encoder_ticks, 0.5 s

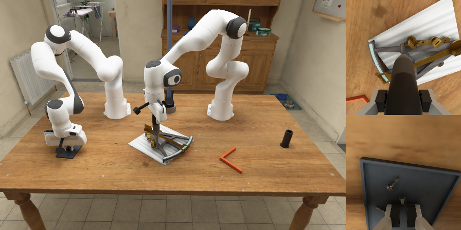R joints -94 50 59 140 -80 41 -154, 456 -533 19, -1 0 -100, 4 -100 0, 8. L joints 10 15 39 121 -13 48 -8, 447 -57 217, 1 1 -100, -91 -42 -1, 37. Camera 1387 28 822, -85 0 -53, -1 100 1
977,2612,2715,3638,1142,2520,300,8,2156,2218,2491,3426,1895,2594,1953,37

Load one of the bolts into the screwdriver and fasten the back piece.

983,2616,2707,3635,1135,2518,305,0,2157,2222,2488,3431,1889,2586,1955,27
